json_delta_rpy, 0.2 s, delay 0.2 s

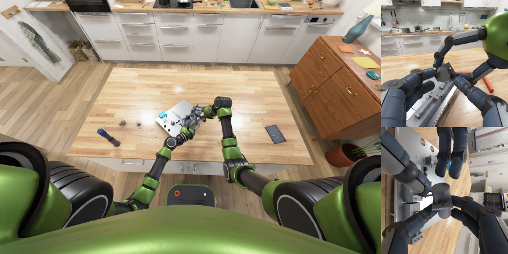R 621 -5 174, 36 80 -48, 25 42 87, 16, tips 0 -18 145, 12 15 146, -12 16 147. L 564 9 179, 97 -21 -14, -23 -97 -12, 29, tips 0 23 146, 12 -23 147, -12 -23 147. Base. Camera 100 3 876, 50 2 -87, 4 -100 0

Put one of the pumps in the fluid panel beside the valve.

{"right": {"grip": 0.02}, "left": {"position": {"x": 7.1, "y": -1.8, "z": -1.1}}}
